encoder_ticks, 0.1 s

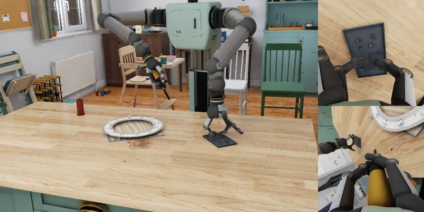R joints 94 39 -116 124 -21 -15 -89, 468 41 205, 24 68 -69, -23 -65 -72, 22, tips 0 -7 144, 23 -4 141, 0 33 146, -23 -7 141. L joints 88 42 -126 65 -53 8 -110, 608 437 27, 7 7 -99, 66 -75 -1, 11, tips 0 16 129, 23 -103 129, 0 -13 130, -23 -103 129. Torso joints 762. Base. Camera 1987 1095 622, -78 -56 -28, -57 82 -4
3122,2493,730,3454,1804,1879,1033,22,0,-7,144,23,-4,141,0,33,146,-23,-7,141,3049,2529,611,2789,1449,2136,793,11,0,16,129,23,-103,129,0,-13,130,-23,-103,129,762,0,0,2048

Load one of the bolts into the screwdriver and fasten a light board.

3124,2493,730,3455,1803,1880,1035,7,0,14,131,23,-7,140,0,9,141,-23,-6,140,3041,2525,612,2783,1455,2136,793,12,0,16,129,23,-103,129,0,-14,131,-23,-103,129,762,0,0,2048
